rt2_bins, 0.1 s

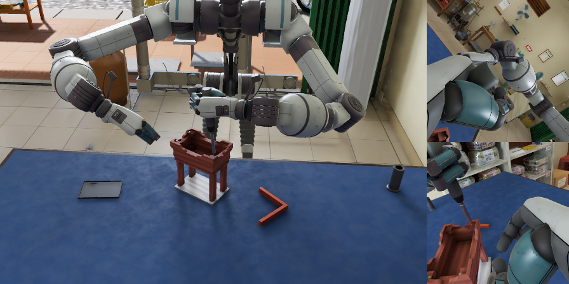R 669 -222 1026, -44 49 -75, 74 67 0, 3, tips 25 42 133, 27 75 135, 9 55 93. L 600 -90 1145, -80 -59 -11, -60 80 4, 0, tips 48 -80 126, 30 -52 80, 8 -50 81. Base. Camera 1868 71 1803, -83 -7 -55, -8 100 0

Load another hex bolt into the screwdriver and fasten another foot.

0 128 128 128 128 128 128 250 128 128 128 128 128 128 128 128 128 129 129 128 126 129 128 255 128 128 128 128 127 128 128 128 128 128 128 128
